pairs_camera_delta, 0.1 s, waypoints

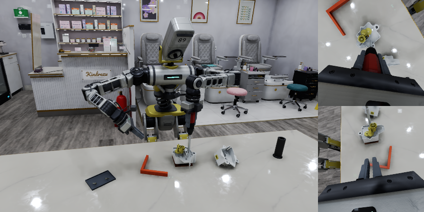R -87 144 999, 67 64 37, 20 33 -92, 10. L 156 87 1006, -2 94 35, 75 -22 63, 33. Base. Camera 645, 1 -94 -34

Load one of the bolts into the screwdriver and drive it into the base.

R: position x=+0 y=+0 z=+0 rotation rx=+0.1 ry=-0.2 rz=+0.2 grip=+1 | L: position x=-3 y=+1 z=-1 rotation rx=-0.2 ry=-0.2 rz=+0.5 grip=-10 | base forward=+0 left=+0 turn_left=+0.0
